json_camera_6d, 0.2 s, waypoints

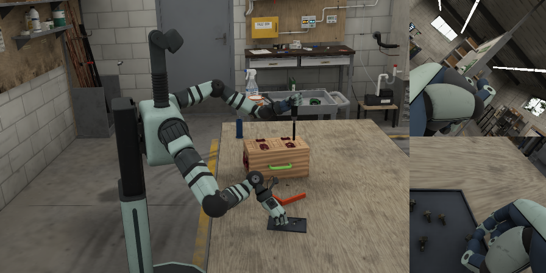R 299 338 1586, 31 84 44, 41 30 -86, 0, tips 15 34 90, 16 45 91, 6 38 53, -8 36 47. L 428 -167 1826, 33 1 -94, -86 41 -30, 0, tips 33 -53 86, 17 -30 65, 4 -27 62, -7 -25 56. Base. Camera 892, -5 -94 -34
{"right": {"position": [0.299, 0.338, 1.586], "rotation": [0.855, -0.449, 0.258, 0.414, 0.295, -0.861], "gripper": 0.000, "thumb": [0.015, 0.034, 0.090], "index": [0.016, 0.045, 0.091], "middle": [0.006, 0.038, 0.053], "ring": [-0.008, 0.036, 0.047]}, "left": {"position": [0.428, -0.167, 1.826], "rotation": [-0.386, -0.911, -0.144, -0.860, 0.411, -0.302], "gripper": 0.000, "thumb": [0.033, -0.053, 0.086], "index": [0.017, -0.030, 0.065], "middle": [0.004, -0.027, 0.062], "ring": [-0.007, -0.025, 0.056]}, "base": [0.000, 0.000, 0.000]}

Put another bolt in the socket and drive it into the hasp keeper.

{"right": {"position": [0.300, 0.329, 1.590], "rotation": [0.838, -0.480, 0.260, 0.430, 0.288, -0.856], "gripper": 0.000, "thumb": [0.017, 0.040, 0.087], "index": [0.018, 0.038, 0.087], "middle": [0.006, 0.037, 0.053], "ring": [-0.008, 0.036, 0.046]}, "left": {"position": [0.427, -0.176, 1.820], "rotation": [-0.392, -0.906, -0.160, -0.848, 0.423, -0.320], "gripper": 0.000, "thumb": [0.028, -0.063, 0.080], "index": [0.017, -0.036, 0.043], "middle": [0.005, -0.038, 0.045], "ring": [-0.006, -0.037, 0.041]}, "base": [0.000, 0.000, 0.000]}
